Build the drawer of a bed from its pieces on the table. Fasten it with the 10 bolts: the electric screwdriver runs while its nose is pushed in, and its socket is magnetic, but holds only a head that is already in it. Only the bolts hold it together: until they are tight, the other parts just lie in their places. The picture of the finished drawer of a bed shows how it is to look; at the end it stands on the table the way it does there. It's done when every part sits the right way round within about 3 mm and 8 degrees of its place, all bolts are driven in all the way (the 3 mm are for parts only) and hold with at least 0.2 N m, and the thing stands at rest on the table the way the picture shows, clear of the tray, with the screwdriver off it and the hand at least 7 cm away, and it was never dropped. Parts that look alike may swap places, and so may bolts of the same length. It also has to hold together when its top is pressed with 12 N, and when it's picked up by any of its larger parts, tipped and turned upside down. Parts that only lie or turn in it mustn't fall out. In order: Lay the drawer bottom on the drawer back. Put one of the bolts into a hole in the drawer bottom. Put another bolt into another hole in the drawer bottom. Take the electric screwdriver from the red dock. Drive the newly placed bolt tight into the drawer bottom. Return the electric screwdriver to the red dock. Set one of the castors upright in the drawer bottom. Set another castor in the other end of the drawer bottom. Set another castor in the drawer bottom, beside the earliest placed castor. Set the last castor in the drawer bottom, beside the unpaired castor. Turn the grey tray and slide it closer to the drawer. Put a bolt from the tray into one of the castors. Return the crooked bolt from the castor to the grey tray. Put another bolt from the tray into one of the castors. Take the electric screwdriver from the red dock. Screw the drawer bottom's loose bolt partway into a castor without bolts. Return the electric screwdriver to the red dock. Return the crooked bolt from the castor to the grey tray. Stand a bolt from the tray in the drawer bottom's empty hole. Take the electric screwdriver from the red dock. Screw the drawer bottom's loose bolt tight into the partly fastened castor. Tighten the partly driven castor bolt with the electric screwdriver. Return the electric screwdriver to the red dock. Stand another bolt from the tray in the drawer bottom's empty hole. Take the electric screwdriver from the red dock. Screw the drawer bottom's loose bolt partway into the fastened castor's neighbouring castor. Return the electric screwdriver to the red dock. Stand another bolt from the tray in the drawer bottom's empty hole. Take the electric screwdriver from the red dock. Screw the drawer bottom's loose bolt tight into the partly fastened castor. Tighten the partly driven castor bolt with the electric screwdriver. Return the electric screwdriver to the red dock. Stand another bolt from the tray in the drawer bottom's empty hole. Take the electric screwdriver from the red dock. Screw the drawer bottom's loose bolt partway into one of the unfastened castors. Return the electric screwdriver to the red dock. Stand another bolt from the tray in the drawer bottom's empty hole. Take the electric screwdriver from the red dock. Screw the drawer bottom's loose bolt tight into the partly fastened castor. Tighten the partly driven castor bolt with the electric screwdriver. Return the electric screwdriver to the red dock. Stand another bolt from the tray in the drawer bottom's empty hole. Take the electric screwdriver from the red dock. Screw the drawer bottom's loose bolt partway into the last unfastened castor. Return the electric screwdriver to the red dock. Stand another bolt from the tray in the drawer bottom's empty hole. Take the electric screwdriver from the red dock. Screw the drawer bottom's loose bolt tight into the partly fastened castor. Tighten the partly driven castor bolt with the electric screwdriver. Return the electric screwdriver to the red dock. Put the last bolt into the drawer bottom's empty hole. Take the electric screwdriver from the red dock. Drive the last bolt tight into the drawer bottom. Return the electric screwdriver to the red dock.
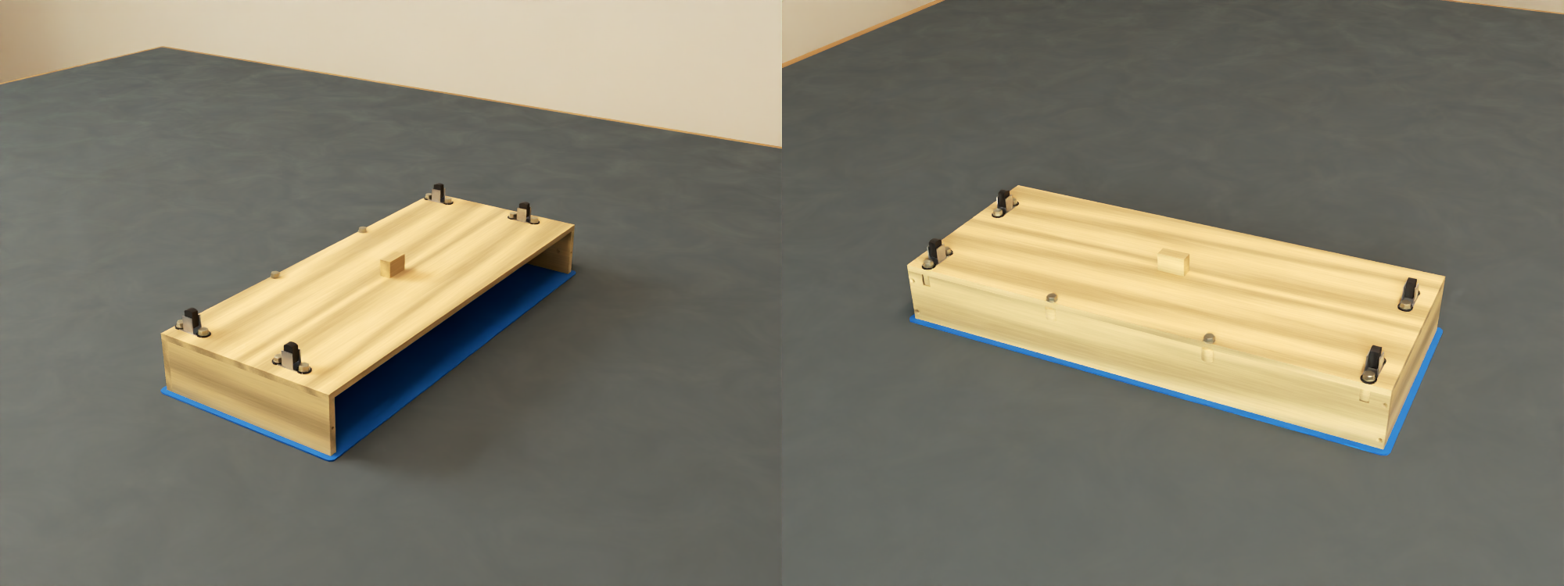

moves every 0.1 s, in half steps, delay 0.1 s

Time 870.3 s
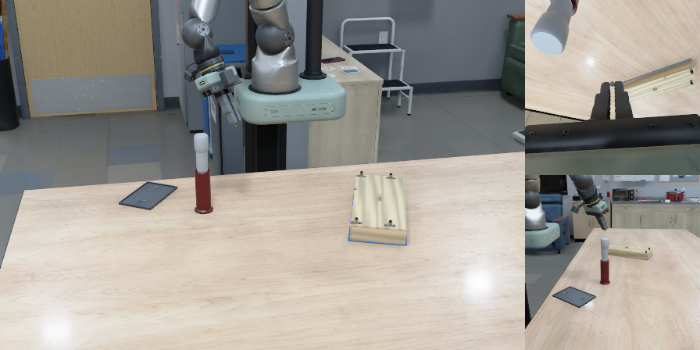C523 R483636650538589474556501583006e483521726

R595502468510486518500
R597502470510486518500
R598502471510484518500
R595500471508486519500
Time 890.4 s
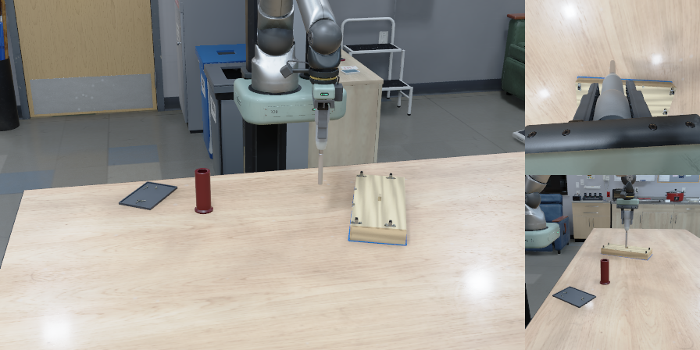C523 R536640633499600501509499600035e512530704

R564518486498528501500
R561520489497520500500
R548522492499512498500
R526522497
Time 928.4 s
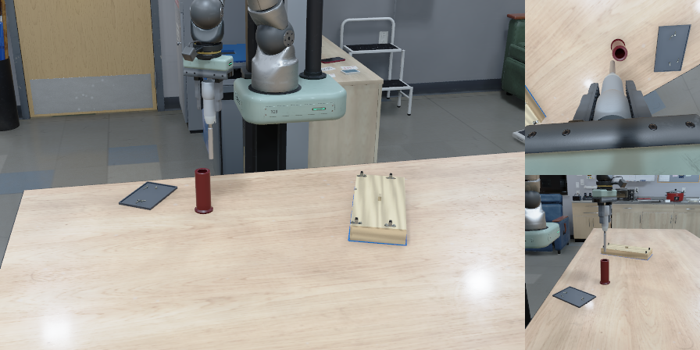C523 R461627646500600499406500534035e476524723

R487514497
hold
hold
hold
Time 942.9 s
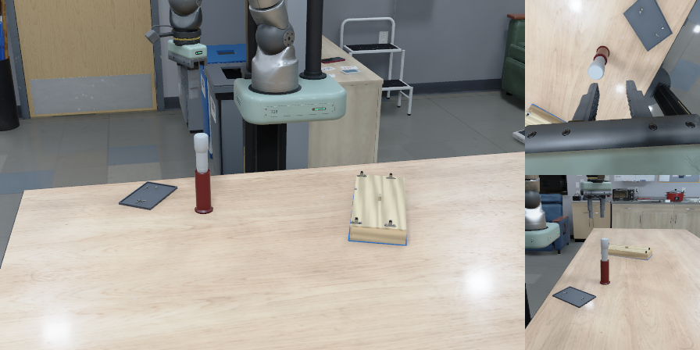C523 R451620652499600499445500584036e480521728

R478488521500536500500
R477492519500536500500
R477494519500536500500
R475496520500536500500
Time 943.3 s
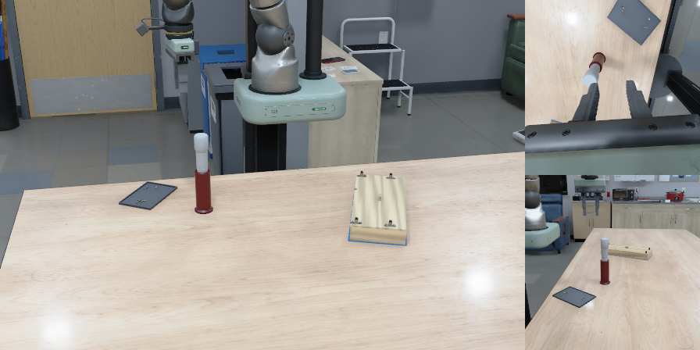C523 R446617657499600499473501596036e482519730

R474496522500534500500e494498508
R475498520500534500500
R475500520501536502500
R475502520503536500500
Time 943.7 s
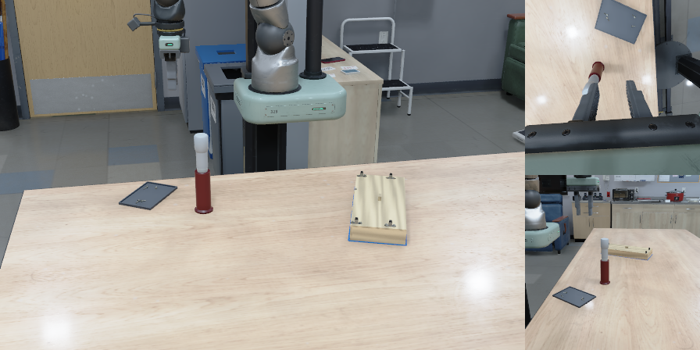C523 R441617661499600499497501600036e481519732

R474502522500536500500
R474502522500536500500
R474502522500534500500
R474506519500534500500
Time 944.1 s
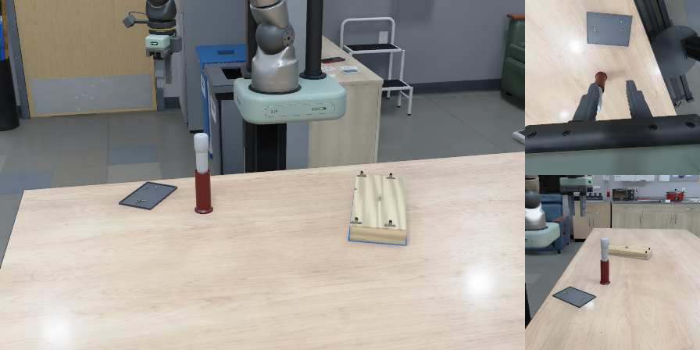C523 R434617666499600500527500596036e481518733

R475510520500536500500
R477512519500536500500
R478514518500536500500
R477516519500536500500
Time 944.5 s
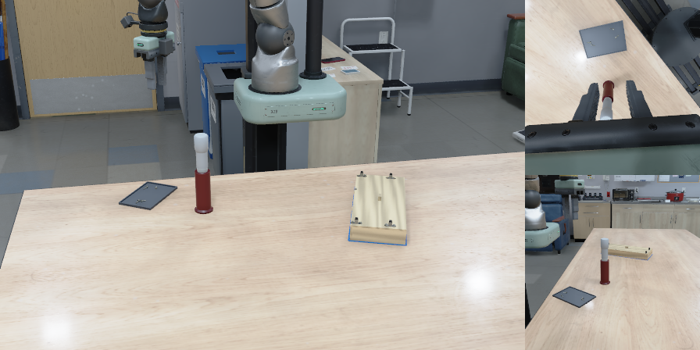C523 R430619670499600501550500587036e480519733

R477520516500534500500
R477522516501534502500
R480524514501536502500
R483526514500536500500e486508496
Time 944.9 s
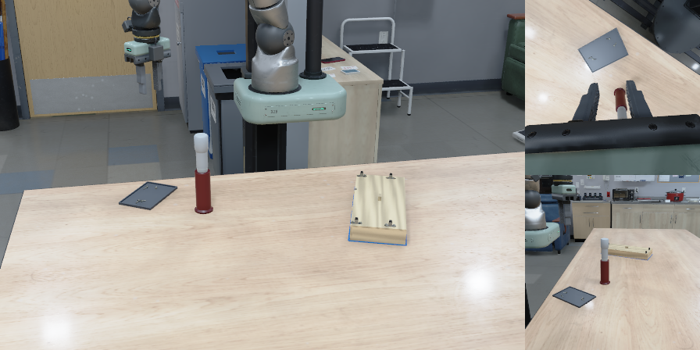C523 R424625674499600501574500567036e478520731

R485528513500536500500
R488522510500530500500
R495510504
R498502501500504500500
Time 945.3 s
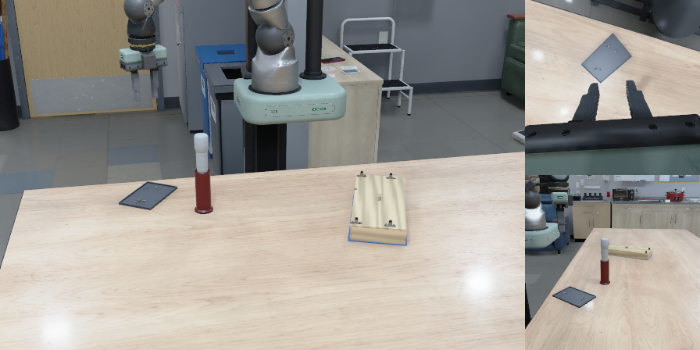C523 R422629676500600501586500551036e476522729

R500500500
hold
hold
R497508503494508499500
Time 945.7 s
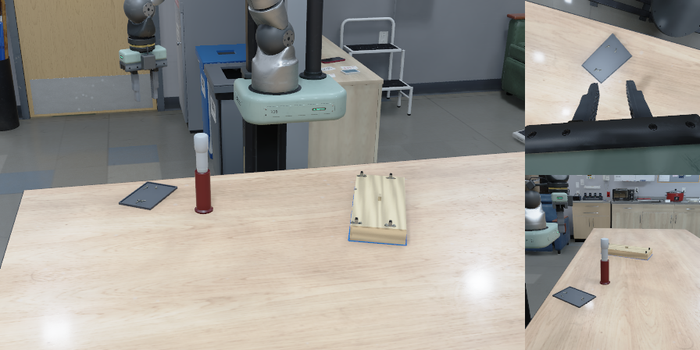C523 R422629676500600501586500550036e476522729

R494518502488522495500
R491524505484530493500
R491526505481530492500
R494526505482528494500
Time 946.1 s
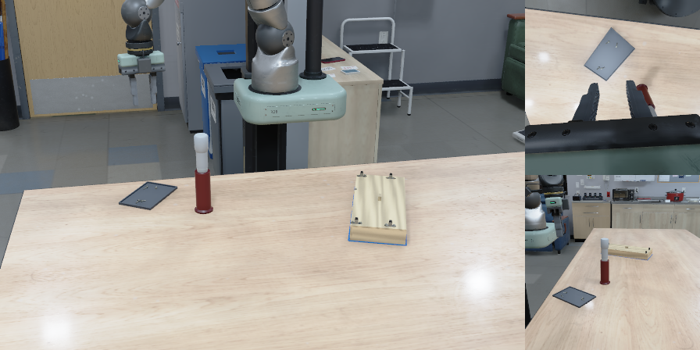C523 R420633676503600492594500535036e474522730

R492528506481530495500
R495526504479530497500
R495524504479528497500
R497526503480530498500
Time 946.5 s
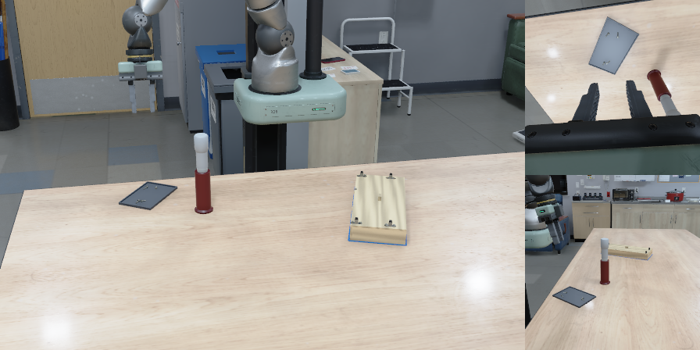C523 R419640677503597474599500511036e470522734

R496528501482530500500
R496526501480530501500
R497528500478528502500
R497528500480528504500e463508541
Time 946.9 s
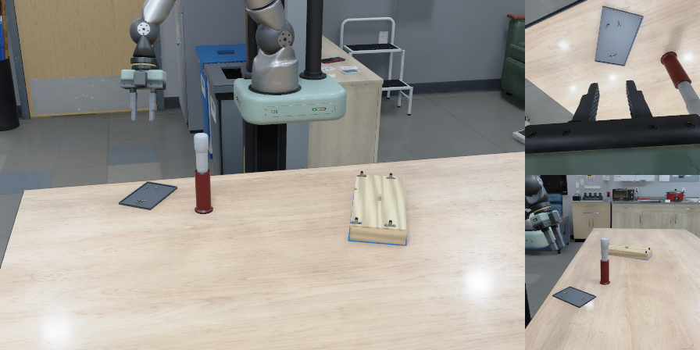C523 R418646677495591460599500488036e466523739

R498528501480530504500
R500528503483526504500
R501524504488522505500
R501520502490520503500e407560610
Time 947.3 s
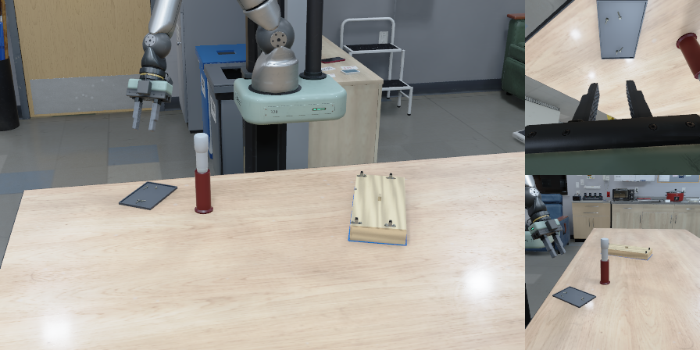C523 R418652678483586451595501468036e451528755

R501518502487522506500
R497520500481526508500
R493520498479528509500
R495522497480530511500
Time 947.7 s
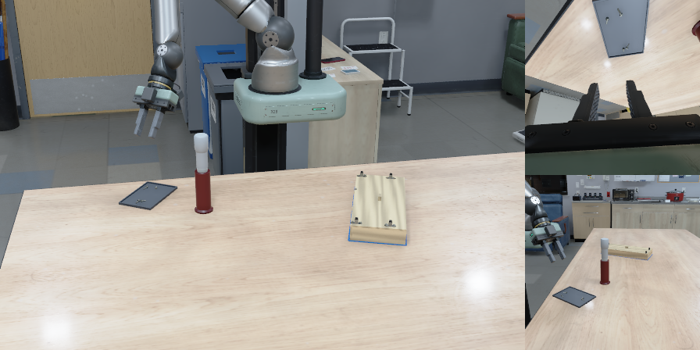C523 R417656678471580447588500453036e434544774

R499528498482528512500
R498532501481524515500
R500538500478516518500
R503544500474506522500
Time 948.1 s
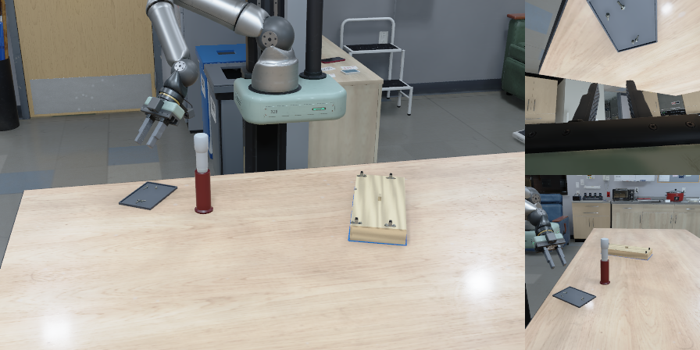C523 R417664678452566442577500436036e419576784

R501550502472502523500
R501556502474500524500
R503560500478500521500
R503562500481500515500
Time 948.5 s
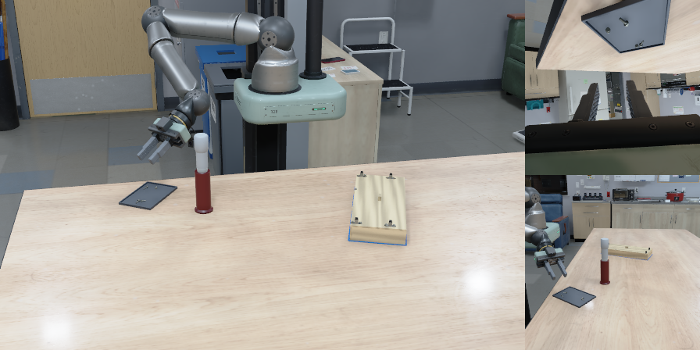C523 R417674678443547433576500435036e415600789

R502556499488498510500
R500544500
R501526502
R501510502
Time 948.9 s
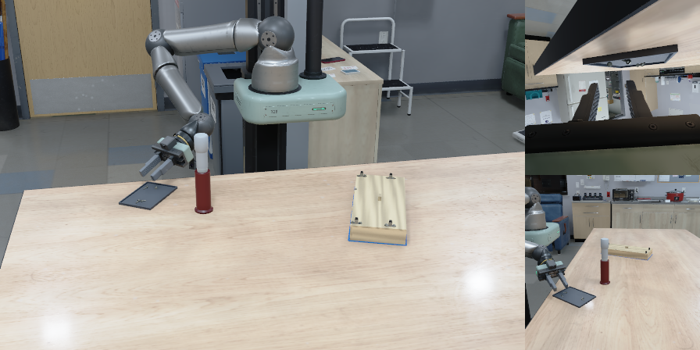C523 R418685678441538429577500436036e417619791

R500502500
hold
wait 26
R500500500500500500476
R496508498500502500500
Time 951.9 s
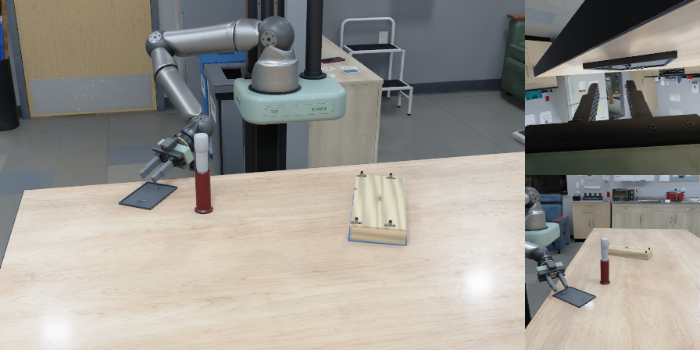C523 R418685678441538429577500436036e417619791

R495520497
R496524495500502500500
R497520497
R498514501
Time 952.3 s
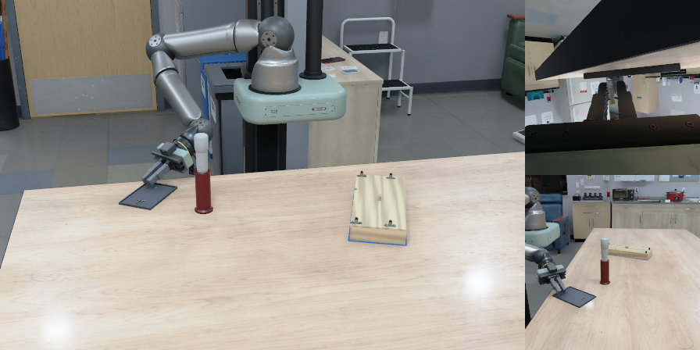C523 R417689677440538430576500435012e417623789

R498510501
R498506501
hold
hold
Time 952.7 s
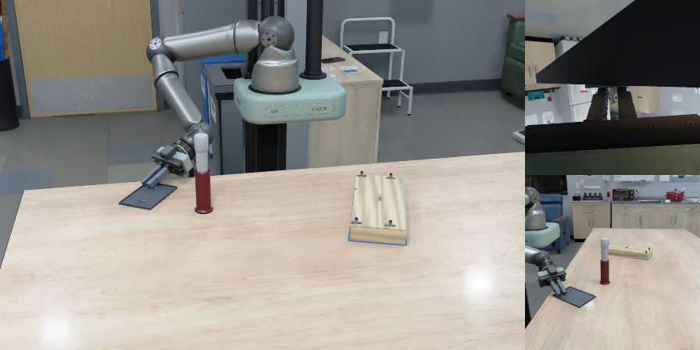C523 R416691678439538430576500435012e417624789

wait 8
R499502498
hold
R499502498
R499502498
hold
hold
hold
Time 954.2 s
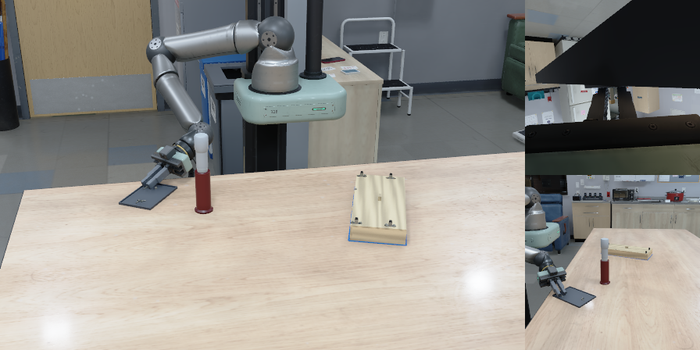C523 R416691677439538430576500435012e417624789

hold
hold
hold
hold
hold
hold
hold
R500502500500500500488
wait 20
R500500500
R500486500
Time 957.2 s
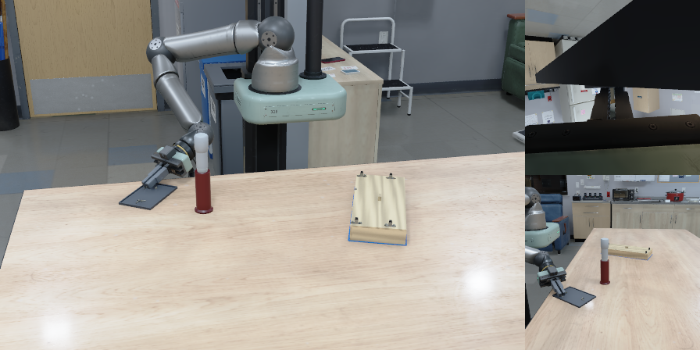C523 R416691677439538430576500435006e417624789

R500464500502498499500
R501438502503494497500
R503422500506488495500
R510416497511480494500
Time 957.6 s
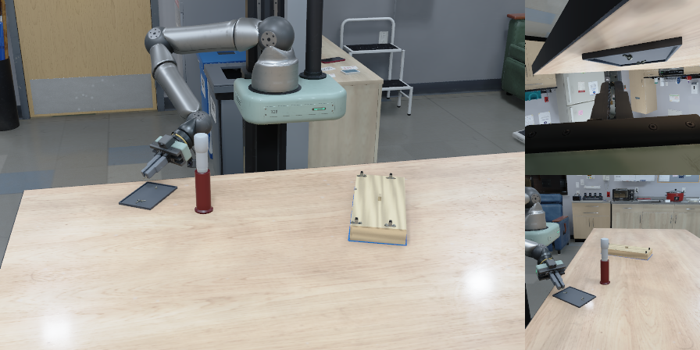C523 R416678677444541428579500438006e416610791

R519418492514474491500
R530426489515472490500
R535434486515470490500
R546442483516470492500
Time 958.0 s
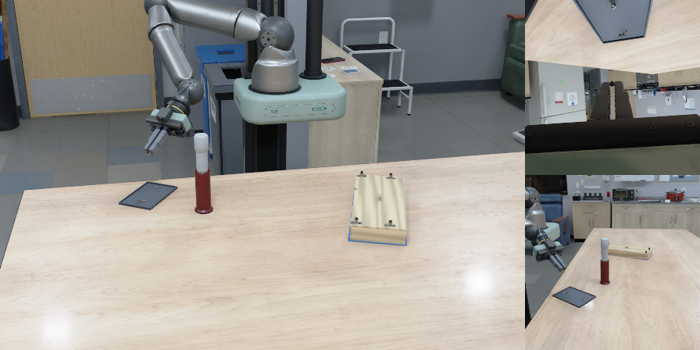C523 R423662675462552424590501456006e419580790

R553450480518470493500
R561460476518470493500
R565470475518470493500
R566482474519470495500
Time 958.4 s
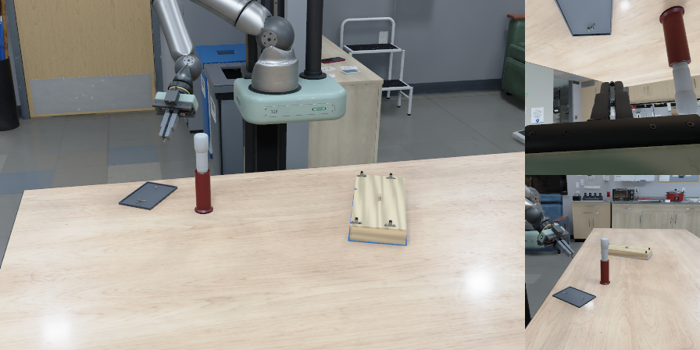C523 R436653670482564425597501478006e428556780

R568488472519470498500
R568494472519470498500
R568498472519470498500
R568500472518470500500
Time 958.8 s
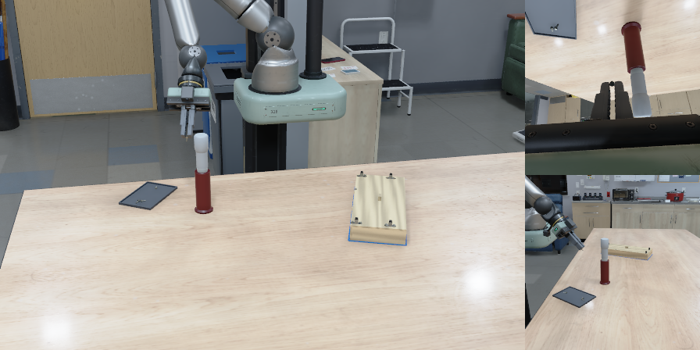C523 R449651665498573432600500498006e434544768

R569500474518470500500
R569500474520472502500
R571502476518472503500
R572500474517470504500
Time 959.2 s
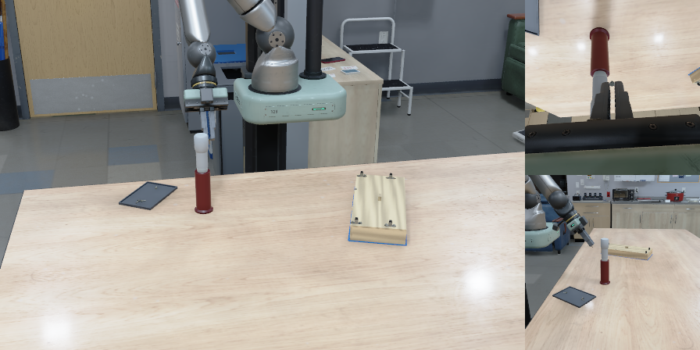C523 R467652659512583446597500523006e450531745

R569502474519470505500
R572500471519470508500
R574500470516472507500
R574500473516472507500
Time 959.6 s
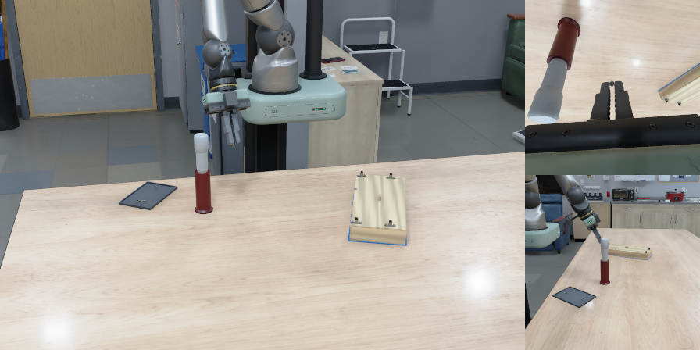C523 R483652653519590461590500544006e470524728

R574502473518470509500e579496442
R574500470517470512500
R572502471515470511500
R574500473515470511500
